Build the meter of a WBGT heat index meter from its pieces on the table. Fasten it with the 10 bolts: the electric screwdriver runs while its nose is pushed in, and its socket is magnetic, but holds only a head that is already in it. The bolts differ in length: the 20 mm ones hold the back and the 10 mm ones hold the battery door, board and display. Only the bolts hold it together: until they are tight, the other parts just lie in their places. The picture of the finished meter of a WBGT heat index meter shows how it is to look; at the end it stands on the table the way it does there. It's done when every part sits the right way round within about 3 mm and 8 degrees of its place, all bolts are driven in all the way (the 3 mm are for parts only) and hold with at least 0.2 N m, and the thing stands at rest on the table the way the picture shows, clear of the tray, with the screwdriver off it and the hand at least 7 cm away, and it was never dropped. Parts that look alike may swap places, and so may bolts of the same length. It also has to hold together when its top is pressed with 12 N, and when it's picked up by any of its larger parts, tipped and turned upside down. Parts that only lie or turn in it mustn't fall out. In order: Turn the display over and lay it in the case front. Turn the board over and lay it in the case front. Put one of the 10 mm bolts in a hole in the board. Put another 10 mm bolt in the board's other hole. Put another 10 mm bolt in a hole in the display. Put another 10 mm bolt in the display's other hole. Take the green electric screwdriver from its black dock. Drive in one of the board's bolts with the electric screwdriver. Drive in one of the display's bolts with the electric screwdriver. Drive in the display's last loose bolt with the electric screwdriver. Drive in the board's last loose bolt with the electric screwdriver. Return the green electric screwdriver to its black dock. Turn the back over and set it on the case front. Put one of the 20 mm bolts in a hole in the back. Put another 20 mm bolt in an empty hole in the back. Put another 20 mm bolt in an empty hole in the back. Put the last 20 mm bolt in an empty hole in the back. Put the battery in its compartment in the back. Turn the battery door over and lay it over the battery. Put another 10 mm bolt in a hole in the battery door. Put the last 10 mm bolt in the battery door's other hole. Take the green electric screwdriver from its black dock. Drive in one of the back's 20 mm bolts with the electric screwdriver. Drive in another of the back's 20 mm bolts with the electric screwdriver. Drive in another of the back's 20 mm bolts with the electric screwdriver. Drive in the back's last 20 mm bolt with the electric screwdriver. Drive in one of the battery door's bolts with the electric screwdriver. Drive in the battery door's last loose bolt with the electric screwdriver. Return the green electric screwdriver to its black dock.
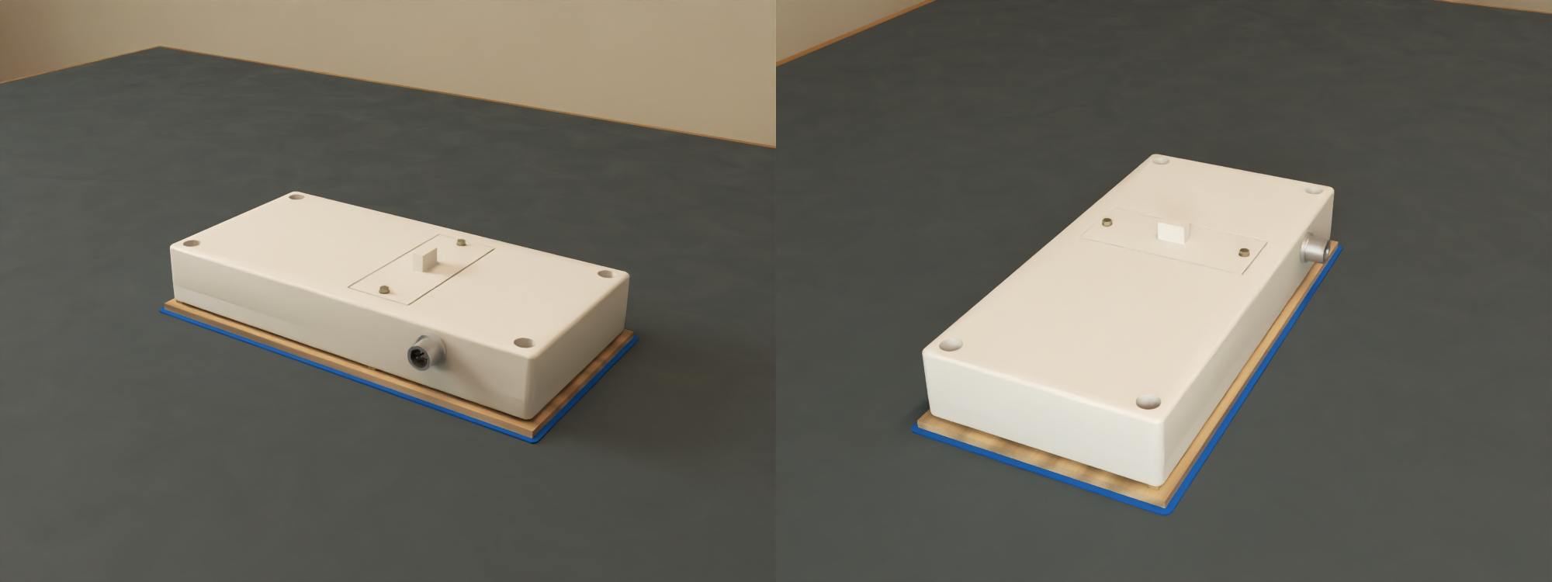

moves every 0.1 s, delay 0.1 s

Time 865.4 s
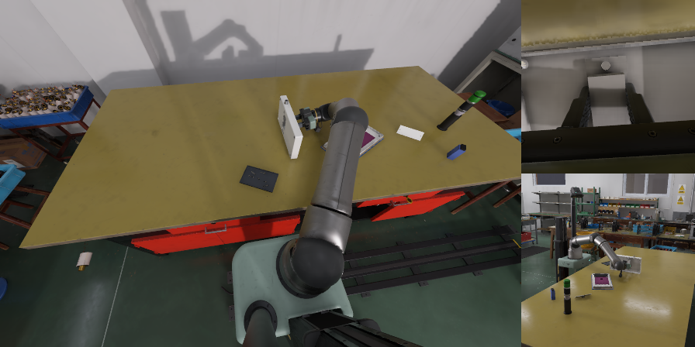C556 R531647419405527486515500401040e564587352

R499503501
R500504501
R500504500
R500500500
hold
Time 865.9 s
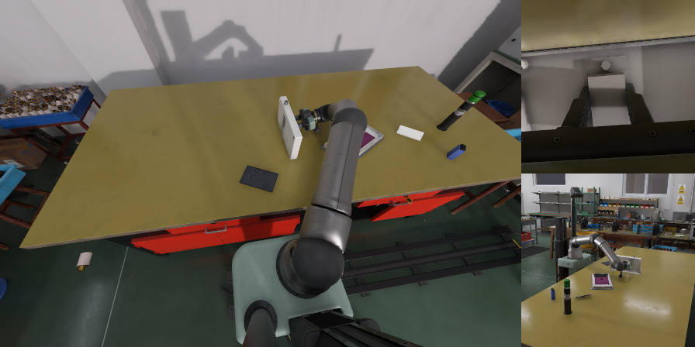C556 R531648419405526486515500401040e564588352

hold
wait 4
R500500500500500500518
hold
hold
hold
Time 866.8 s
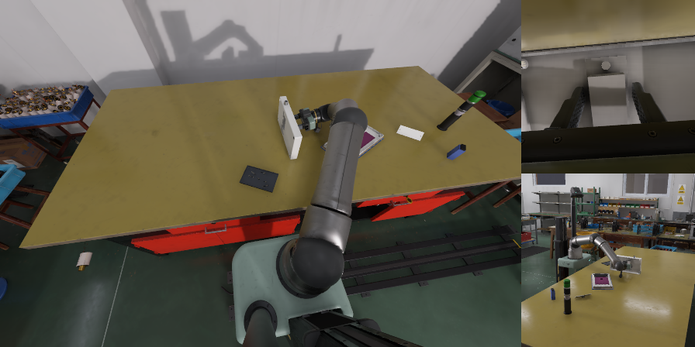C556 R531648419405527486515500401058e564588352

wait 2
R503499500
R510497502
R517496503
R520495503
R520494502
R521494502
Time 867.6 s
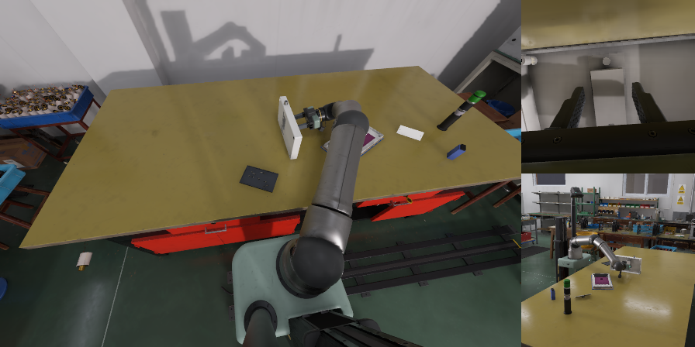C556 R538646420405527486515500401058e568591352

R517496502
R508498501
R502499500
hold
hold
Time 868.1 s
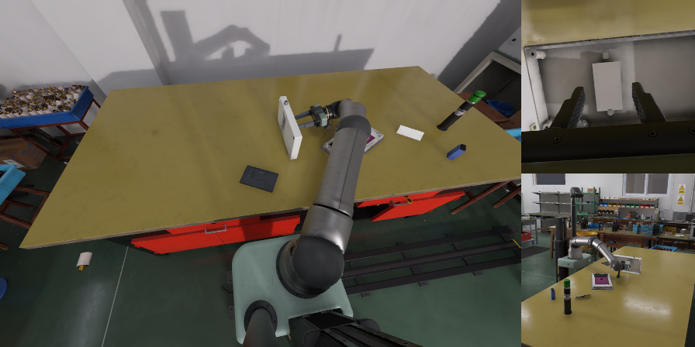C556 R544644421405527486515500401058e570594351

hold
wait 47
R501497501
R506489501500500499500
R509480502501500495540
R507473503502501485540
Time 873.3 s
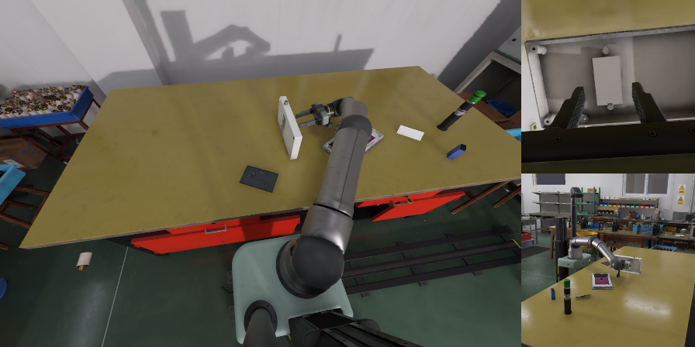C556 R546641421405528486515500401058e570593351

R502471504503501476540
R497475503505500470540
R494480504505499467540
R493481503505499466540
R493482504505500466531
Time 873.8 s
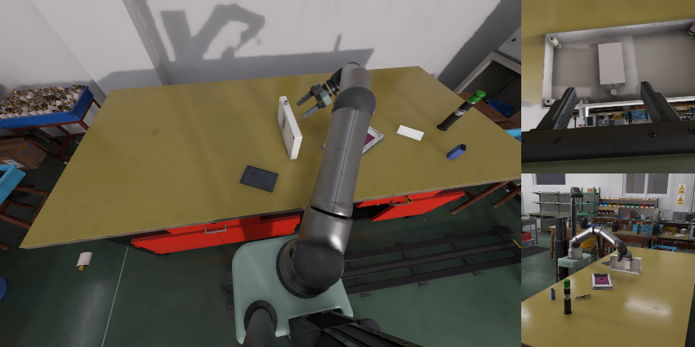C556 R546627423431572490514500401094e558570347

R488483505505500466500
R481485508505500466500
R472489510505500466500
R465493511505500467500
R460499511505499468500
